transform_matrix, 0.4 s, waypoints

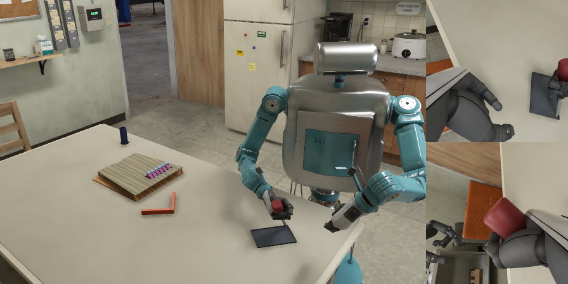R 446 -78 140, 11 99 11, 82 -3 -57, 0, tips 34 65 102, 21 39 66, 5 39 65. L 510 35 178, -66 -34 -68, -74 44 50, 14, tips 15 -26 124, 15 -68 125, 7 -44 74. Base. Camera 1505 21 899, -85 -32 -43, -34 94 -3
right matrix: 0.561 0.820 0.113 0.446 -0.159 -0.028 0.987 -0.078 0.813 -0.571 0.115 0.140; gripper: 0.000; thumb: 0.034 0.065 0.102; index: 0.021 0.039 0.066; middle: 0.005 0.039 0.065
left matrix: -0.128 -0.744 -0.656 0.510 -0.834 0.439 -0.336 0.035 0.538 0.504 -0.676 0.178; gripper: 0.014; thumb: 0.015 -0.026 0.124; index: 0.015 -0.068 0.125; middle: 0.007 -0.044 0.074
base: 0.000 0.000 0.000

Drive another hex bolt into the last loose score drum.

right matrix: 0.765 0.628 0.145 0.481 -0.207 0.026 0.978 -0.088 0.610 -0.778 0.150 0.119; thumb: 0.034 0.066 0.102; index: 0.022 0.048 0.057; middle: 0.006 0.047 0.058
left matrix: -0.127 -0.744 -0.656 0.510 -0.833 0.439 -0.336 0.035 0.538 0.504 -0.676 0.178; thumb: 0.015 -0.027 0.124; middle: 0.006 -0.044 0.074
